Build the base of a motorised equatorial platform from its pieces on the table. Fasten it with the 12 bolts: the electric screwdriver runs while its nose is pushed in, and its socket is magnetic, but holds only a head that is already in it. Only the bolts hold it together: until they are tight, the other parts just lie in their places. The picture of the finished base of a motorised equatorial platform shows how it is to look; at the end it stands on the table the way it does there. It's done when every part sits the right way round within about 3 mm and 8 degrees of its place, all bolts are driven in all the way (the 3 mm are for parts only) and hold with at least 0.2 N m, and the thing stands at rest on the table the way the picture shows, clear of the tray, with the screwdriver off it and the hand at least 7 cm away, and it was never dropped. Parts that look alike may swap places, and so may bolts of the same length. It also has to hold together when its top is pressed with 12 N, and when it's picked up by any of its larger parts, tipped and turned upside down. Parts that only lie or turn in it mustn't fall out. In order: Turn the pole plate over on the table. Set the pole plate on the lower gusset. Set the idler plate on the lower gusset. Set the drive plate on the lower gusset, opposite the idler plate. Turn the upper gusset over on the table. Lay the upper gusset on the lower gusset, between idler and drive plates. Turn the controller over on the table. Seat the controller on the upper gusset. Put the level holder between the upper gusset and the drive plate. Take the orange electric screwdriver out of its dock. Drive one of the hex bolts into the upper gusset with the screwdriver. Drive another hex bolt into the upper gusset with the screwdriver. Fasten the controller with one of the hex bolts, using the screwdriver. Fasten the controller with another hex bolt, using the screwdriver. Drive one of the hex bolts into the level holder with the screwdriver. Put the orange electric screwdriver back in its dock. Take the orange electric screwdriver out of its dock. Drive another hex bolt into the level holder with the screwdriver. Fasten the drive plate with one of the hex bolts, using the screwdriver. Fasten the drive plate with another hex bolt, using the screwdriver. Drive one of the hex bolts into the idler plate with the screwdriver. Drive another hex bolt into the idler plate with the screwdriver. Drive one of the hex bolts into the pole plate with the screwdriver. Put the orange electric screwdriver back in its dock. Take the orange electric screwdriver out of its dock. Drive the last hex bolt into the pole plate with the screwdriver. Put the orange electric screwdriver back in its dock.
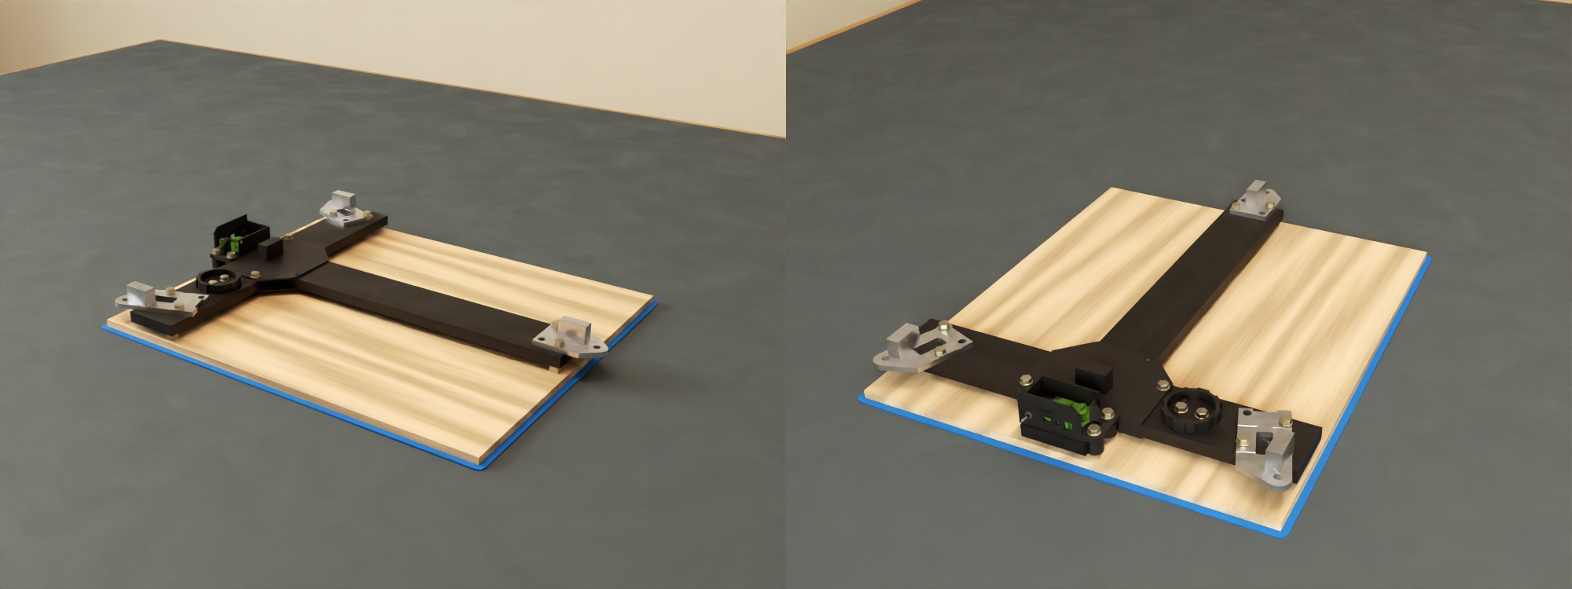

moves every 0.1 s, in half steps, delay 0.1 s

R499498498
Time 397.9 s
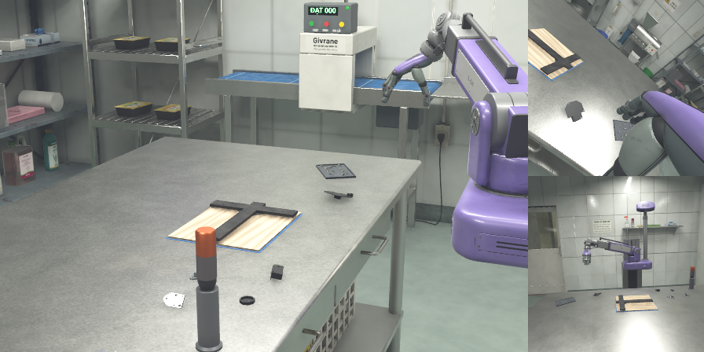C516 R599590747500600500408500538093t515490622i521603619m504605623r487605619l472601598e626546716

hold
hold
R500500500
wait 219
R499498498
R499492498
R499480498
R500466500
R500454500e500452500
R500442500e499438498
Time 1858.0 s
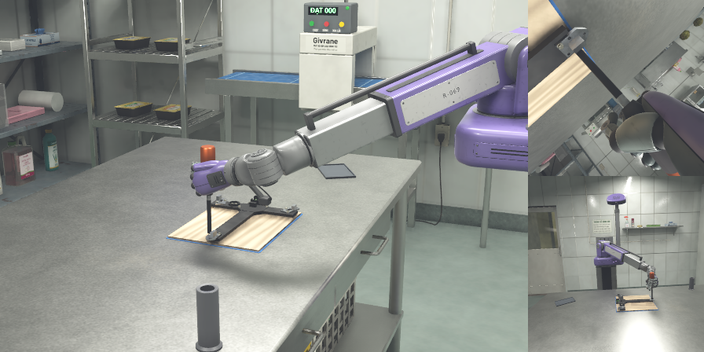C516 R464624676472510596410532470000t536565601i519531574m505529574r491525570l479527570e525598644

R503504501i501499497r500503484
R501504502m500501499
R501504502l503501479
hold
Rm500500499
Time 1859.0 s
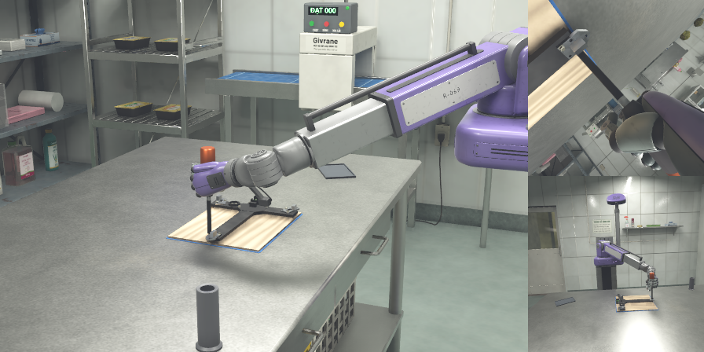C516 R464625676472510596410532470000t536565601i519531574m505529574r492525570l479527570e525599644

Ri501500497m500499499
hold
hold
Rr501503484
R503504501i500499497
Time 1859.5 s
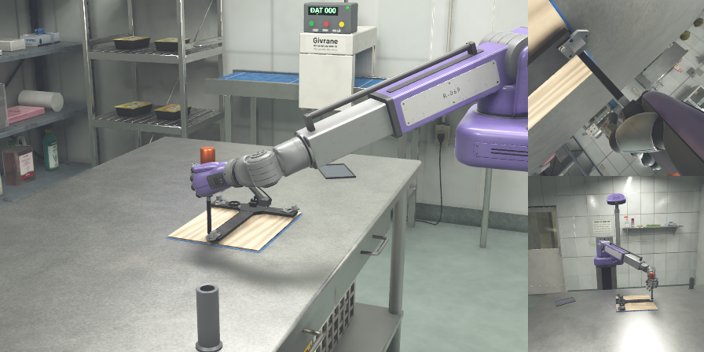C516 R464625676472510595410532470000t536565601i519532574m505529574r492525570l479527570e524599644

hold
hold
hold
hold
Ri501499497
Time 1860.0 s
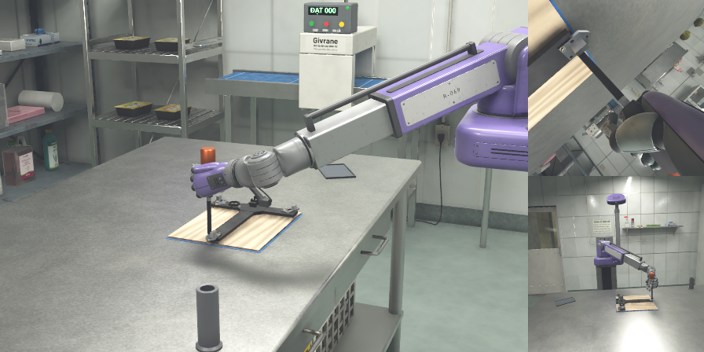C516 R465625676472510596410532470000t536565601i519532574m505529574r492526570l479527570e525599644

Rr500503484
hold
R502504499
hold
Rm500501500
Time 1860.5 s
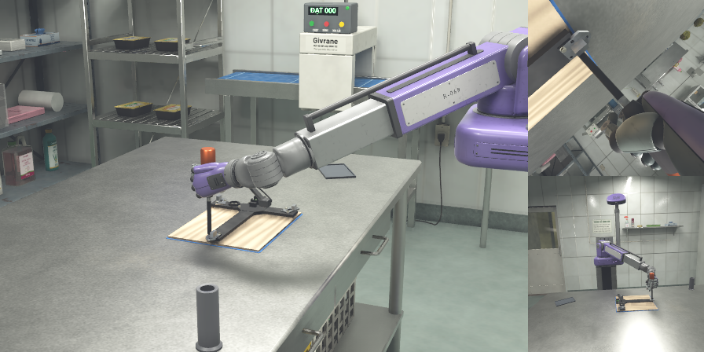C516 R465625676472510596410532470000t536565601i519532574m505529574r492526570l479527570e525599644

hold
Rr499503483
hold
hold
R502502499
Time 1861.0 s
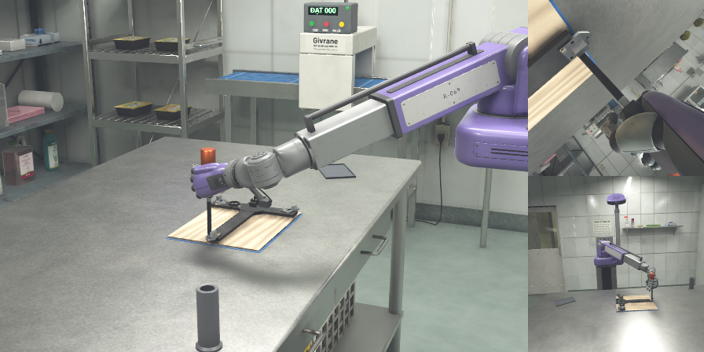C516 R465625676472510596410532470000t536565601i519532574m505529574r491525570l479527570e525599644

hold
Rm501499499l504501480
Rr500503484
hold
Rt499503499m500500499
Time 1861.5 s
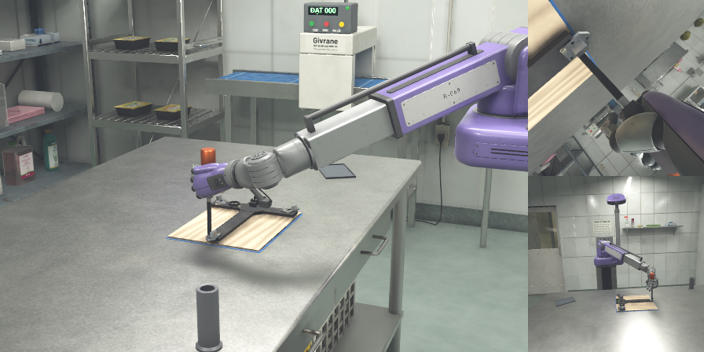C516 R465625676472510596410532471000t536565601i519532574m506529574r491525570l479527570e525600644

Rr501503483
hold
hold
hold
Rt498503498
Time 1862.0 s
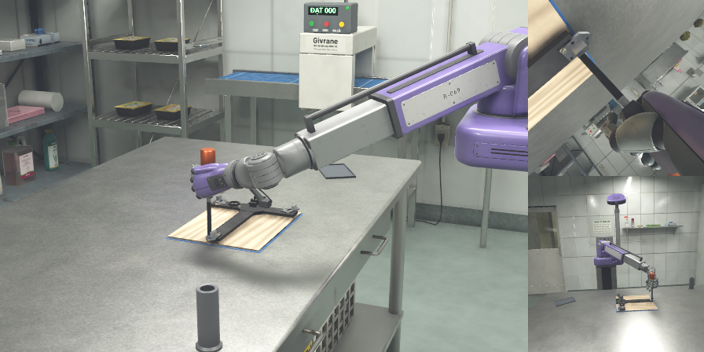C516 R464625676472510595410532470000t536565602i519532574m506529574r492526570l479527570e525600644

Rm499500499
hold
hold
hold
hold
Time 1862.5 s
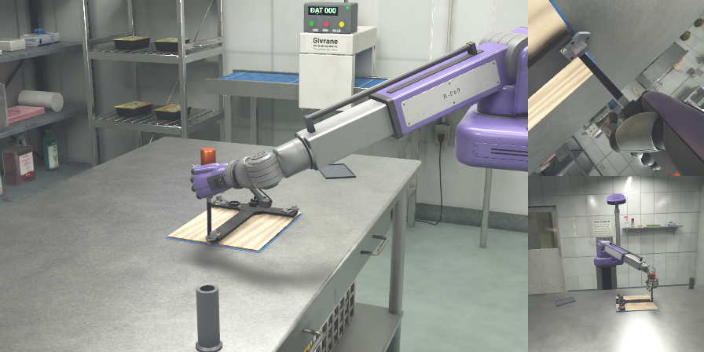C516 R465625676472510596410532471000t536566601i519532574m505529574r492526570l479527570e525600644

hold
Rt498502499
Rr500503484l503500481
hold
Rm501500499
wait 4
Ri501499496
hold
Rl504501481
hold
Rm499500498
hold
hold
hold
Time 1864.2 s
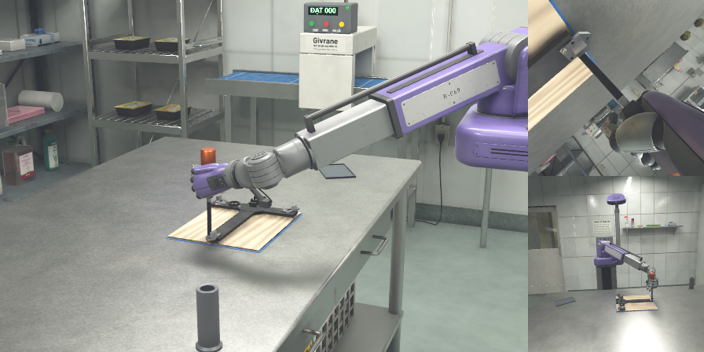C516 R465625676472510596410532471000t536565602i519532574m505529574r492526570l479527570e525600644

Rm500500499
hold
hold
hold
Rl503500481
hold
Rm501500499
Rr499503483
hold
hold
Rr500503483
hold
hold
Rl504501481
Rm499500499
hold
Rr501503483
hold
Rt499502499
hold
hold
hold
Rm501500500
hold
Rl503501481
Rr500503483
hold
hold
hold
Rt498501500i501498496
Rm499500499
hold
Rt498502499
hold
hold
Rt498503499i501499496
hold
hold
Rt498503498
Rm501501499
Ri500500497
hold
hold
Rm500500499
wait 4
Ri501499497m500499499
hold
hold
hold
Rm499500499
hold
Rt499503498
hold
hold
hold
Rm501500499
hold
hold
Rt498503499r499503483
hold
hold
Ri501499496
Rr500503483
hold
Rm500501499
hold
Rr501503483
Rt498502499
hold
hold
Rm499500499
hold
hold
hold
Rm500499499
hold
hold
Ri501499497m501500499
hold
Rr500503483
R502500499
R502492499
R501478502
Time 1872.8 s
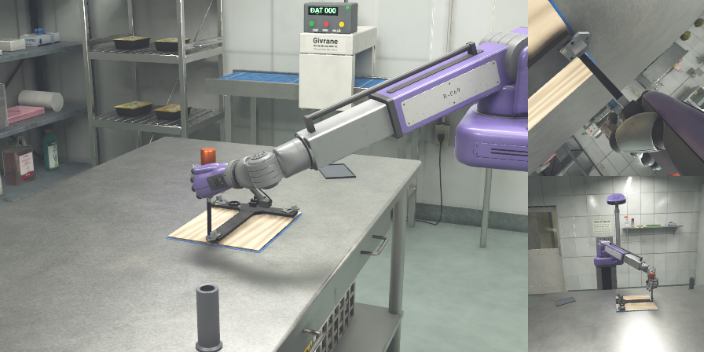C516 R465625675472510596410532471000t536565602i519531574m506529574r492525570l479527570e525599644

R501460502
R503444501
R504446503
R504454503
R504474503t499503498
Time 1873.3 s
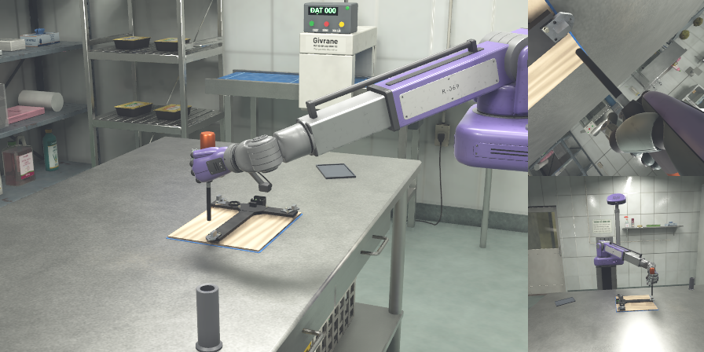C516 R465614676472509596410533471000t536565602i519531574m506529574r492526570l479527570e525591644

R503488501m499500499
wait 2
Rr499503483
Rt498502499m500501499
B500501500
B498507500
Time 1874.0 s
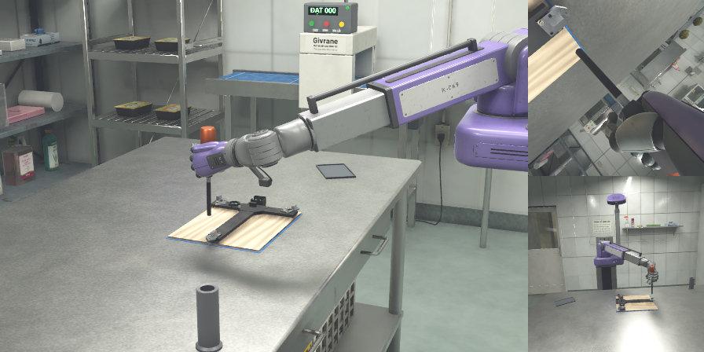C516 R465612676472509596410533471000t536565601i519531574m505529574r492525570l479527570e526589644

B494518500
B491529500
B489537500
Rm501500499 B487544500
B485549499
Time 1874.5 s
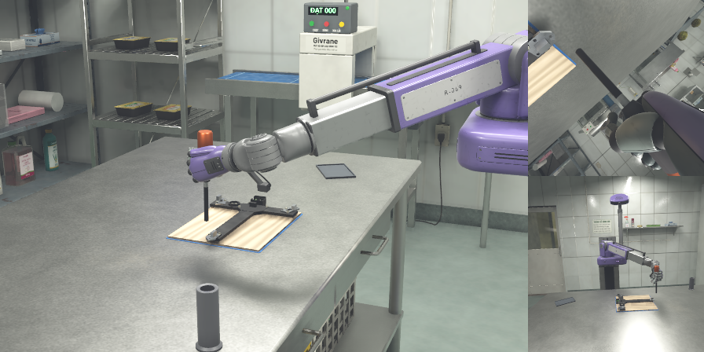C516 R464612664472509596410533471000t536565601i519531574m505529574r491525570l479527570e524589632

Rr500503483 B484552499
B484551500
Rm500499499 B485549500
R502496504 B487544500
B490535500
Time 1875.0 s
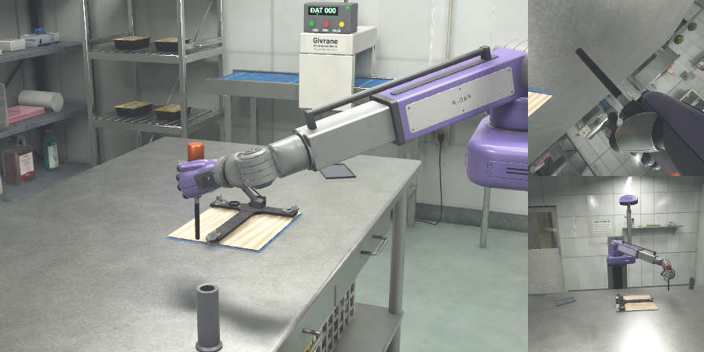C516 R461612635472509596410533471000t536565601i519531574m506529574r492525570l479527570e522589603

B492525500
B495515500
Rm499500500
hold
hold
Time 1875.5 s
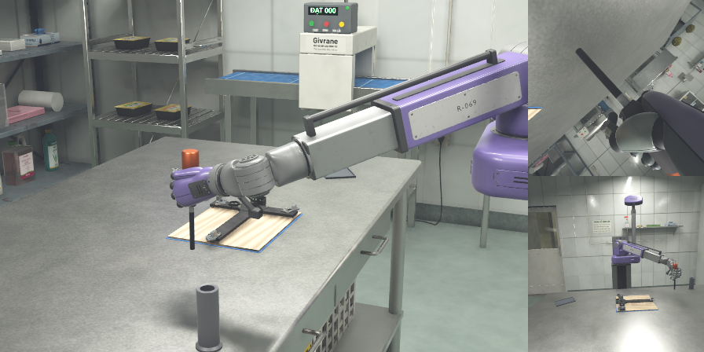C516 R460612623472509596410533471000t536565601i519531574m506529574r492525570l479527570e520589591

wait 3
Ri500499496
hold
Rm501500499
hold
hold
Rt498501500
Ri501499497
Rm500501499
R503492501
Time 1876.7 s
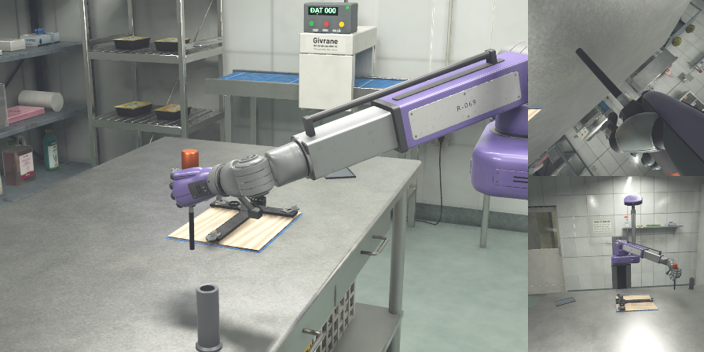C516 R460612623472509596410533471000t536565602i519531573m506529574r492525570l479527570e520589591

R503484501
R504480498
R504478494t498502499
R504474480498498501500
R504472463498496501500m499500499
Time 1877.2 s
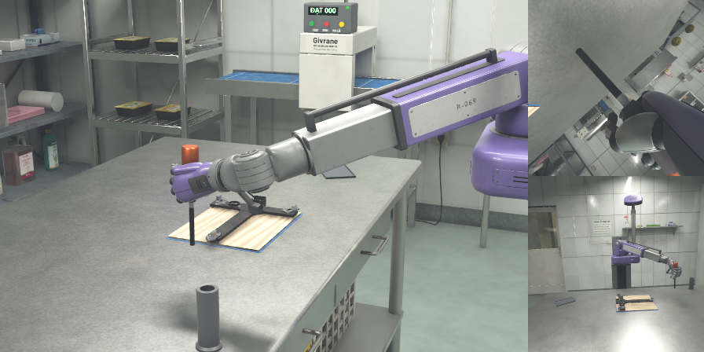C516 R460609622472509596410533471000t536565602i519531573m506529574r492525570l479527570e521586591

R510472442500494500500
R513472421499492498500
R514474409499492498500m500499499
R514476405498492501500
R516476404498490501500
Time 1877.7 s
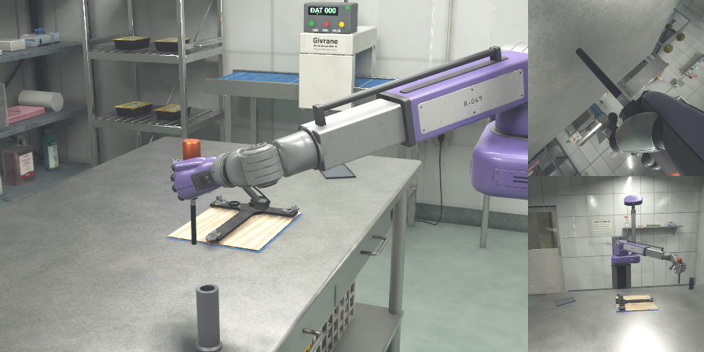C516 R462603605467509594412533466000t536565602i519531573m505529574r492525570l479527570e524581578

R517476406499490498500
R517476406499490498500
R516476404498492501500
R516476404498492501500
R514480405497490499500t498503498
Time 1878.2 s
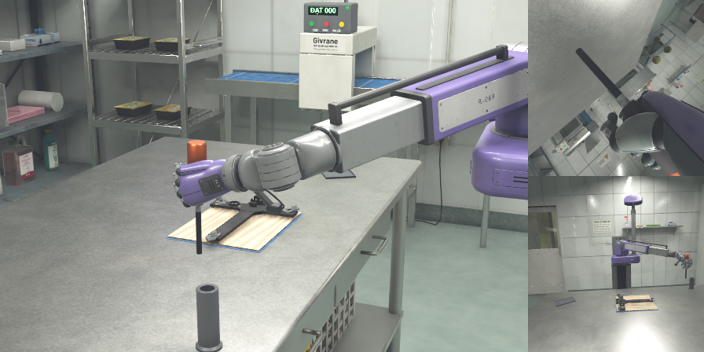C516 R465597578459509591415533458000t536565602i519531573m505529574r492525570l479527570e529576558

R513482410499490498500
R512484419500492500500m501500500
R510492433498494501500
R508506456
R505510478t498502499
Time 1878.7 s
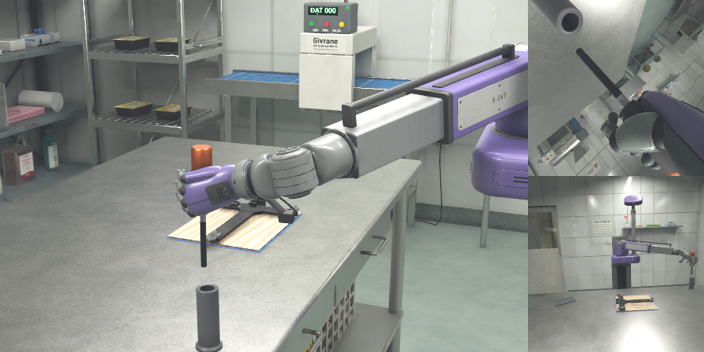C516 R468594555452508587419533452000t536566601i519531573m506529574r492525570l480527570e533573540

Ri501499498
R503498501m500501499
hold
hold
hold
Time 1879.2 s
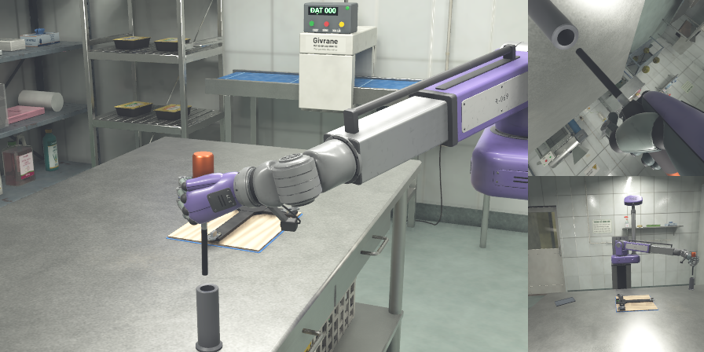C516 R469596552452509587419533452000t536566601i519531574m506529574r492525570l480527570e533575538

Rm499500499
R501496502499500498500i500499497
hold
hold
hold
hold
Rt499502500
Rm500499499
Ri501499497
hold
Rm501500499
hold
Rt498502498
hold
hold
Rt498502499
hold
hold
Rm499500500l503501480
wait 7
Rm501501499
hold
hold
hold
R503502501
R506514499
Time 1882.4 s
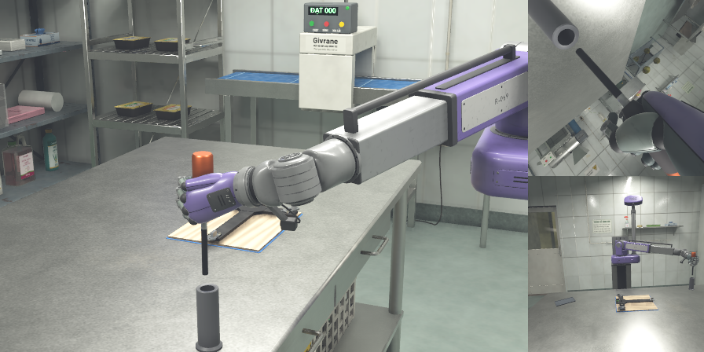C516 R469596552452509587419533452000t536565601i519531573m506529574r492525570l480527570e533575538

R505528497m500500499
R504542498499500498500
R503554501
R504558503
R504562503m499499499
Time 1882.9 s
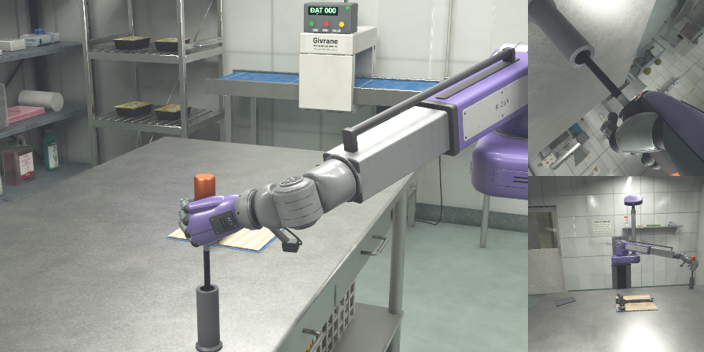C516 R469607551452508587419534452000t536565601i519531573m506529574r492525570l480527570e534583537

R504560503t499503499
R504554503
R502544504
R501530502i501499498
R501514502
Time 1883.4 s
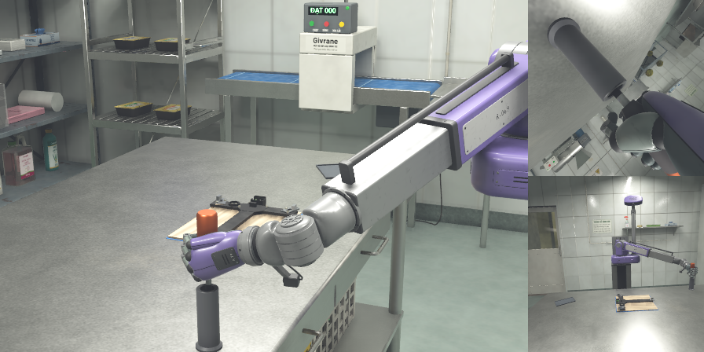C516 R470622552452508587419534452000t536565602i519531573m505529574r492525570l480527570e534596537

Rr499503484
hold
Rm501500499
R501496502499500498500
hold
Rt498502499
hold
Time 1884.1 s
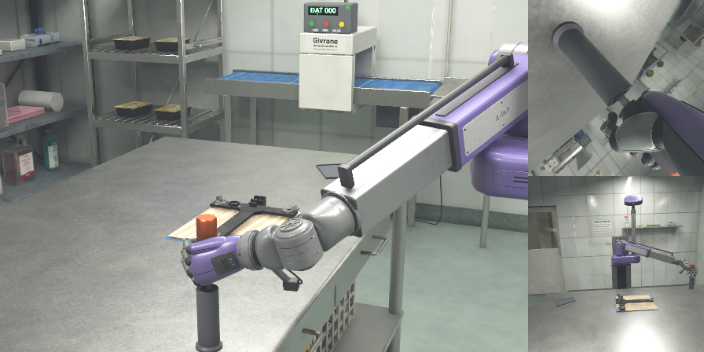C516 R470623552452509587419534452000t536565602i519532573m506529574r491525570l480527570e533598537

Ri501500497
hold
Rm500501499
hold
hold
hold
Rr500503483
Ri501499497
Rm499500500
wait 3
Ri500498497m500499499
hold
R501500502
R499512503
R496522502
R498524501m501500499
R501518502
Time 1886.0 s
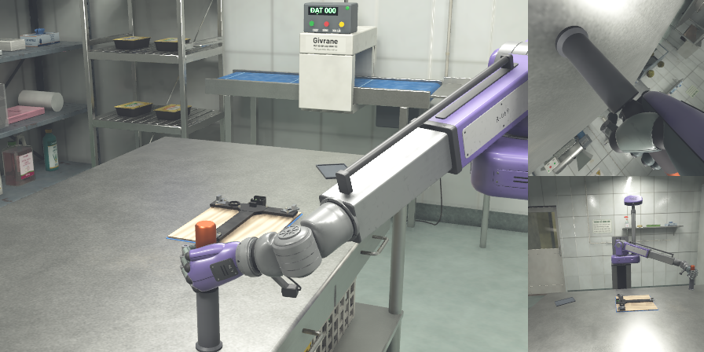C516 R469626552452509587419534452000t536565602i519531573m505528574r492525570l480527570e533600537

R503514501i501500498
R503512501t497503498
hold
hold
Rm500501499
Rt499500500i500501500m499500500r500500499l501501496
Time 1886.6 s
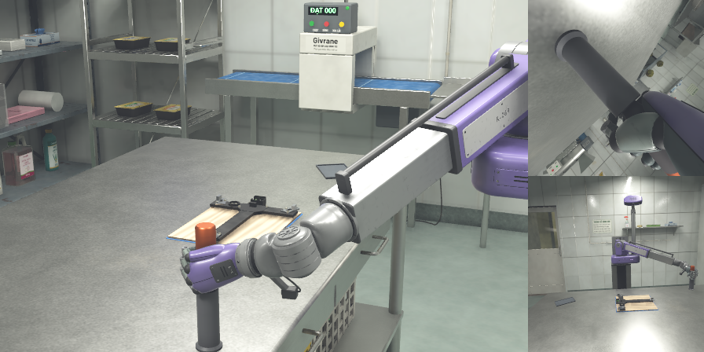C516 R469627552452512587419533451000t536565601i519531573m506528574r492525570l480527570e532601537

Rt499496504i500501507m500501503
Rt496480515i501513532m500508521r499501507l501501499
Rt491460521i503538547m499527540r498517534l499507514
Rt484443517i501565541m499554543r496547548l494532531
Rt485453507i499563517m499558527r498569538l492561527
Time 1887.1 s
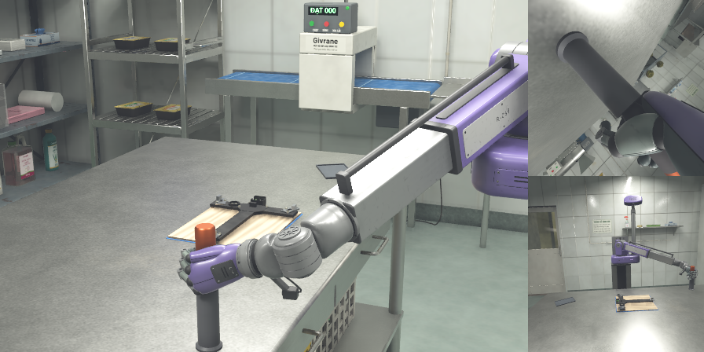C516 R469628552452512587419533451000t535546616i521539602m505537597r490528584l479530576e533601537

Rt489467500i501537500m499550509r498557515l494563510
Rt492481497i500517496r499531500l497541495
Rt495489498m500512499r500515496l501514495
Ri500503499r500509497l501505497
hold
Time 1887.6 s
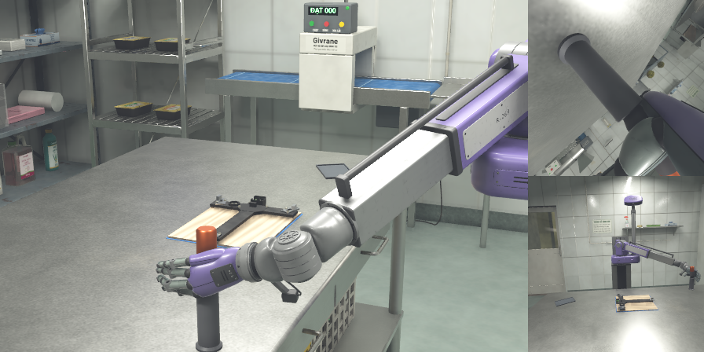C516 R469628551452510587419534452093t516492622i521604619m504604623r488600621l471599600e533602537

R504500503t500502500i500497501m500498500r500499500l499500500
R506500495t500504501m500499500r500496500l500498501
R512500483t500518502i500492502m500495500r500497500
R522498467t501534501i500485504m500491501
R530498450t502541497i500480504m500488501
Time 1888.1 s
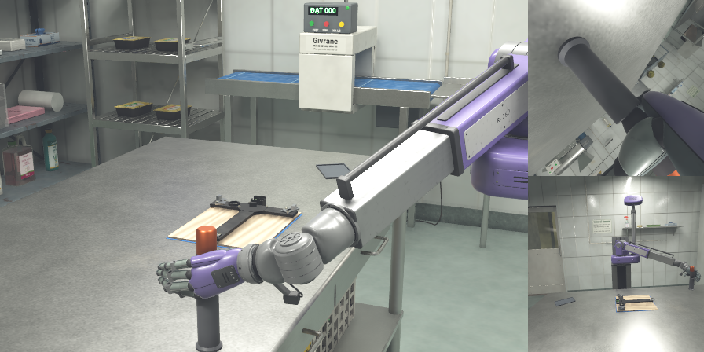C516 R470628550452510587419534452090t515496623i521600620m504603623r488602620l472599600e533603535

R539498433t500490498i500502500m500498500r500496500l500498501
R545498421t499472498i500512497m500506499r499500500l500501500
R545498421r500501500l500501500
R540500430r500502500
R531500448
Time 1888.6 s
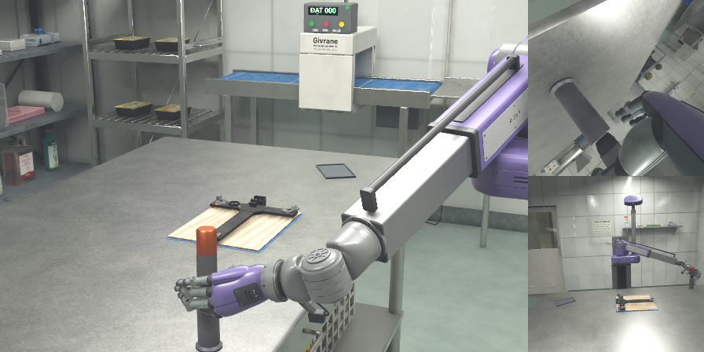C516 R480628532452509587419534452086t515499622i521599621m504600623r487601619l472599600e542603519

R519498466t500498500
R509496487
hold
hold
hold
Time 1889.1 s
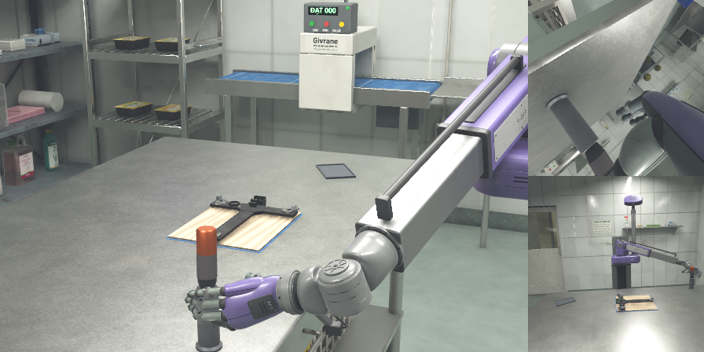C516 R485628523452509587419534452092t515494622i521600620m504601623r488602619l472599600e545603512

hold
hold
hold
hold
hold
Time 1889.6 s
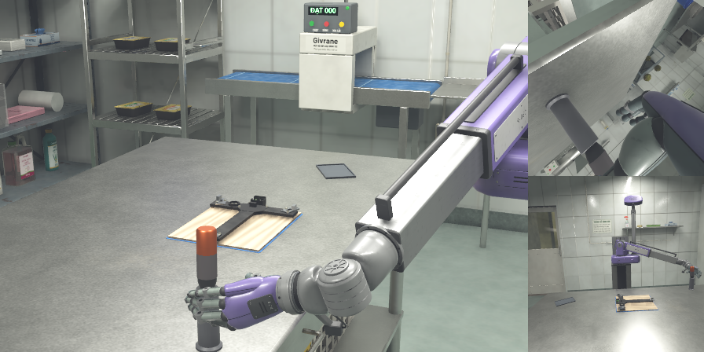C516 R485628523452509587419534452092t515494622i521600620m504601623r488602619l472599600e545603512

hold
hold
hold
hold
hold
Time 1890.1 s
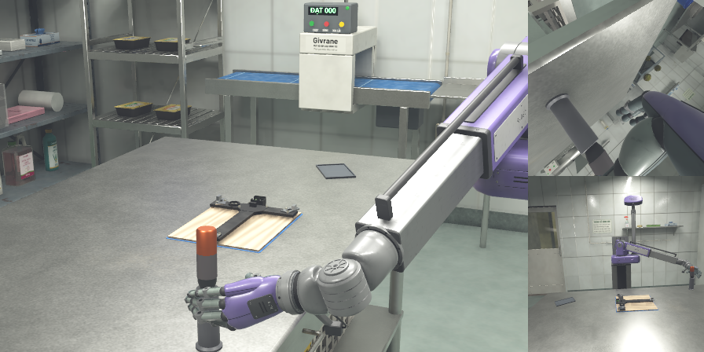C516 R485628523452509587419534452092t515494622i521600620m504601623r488602619l472599600e545603512

done
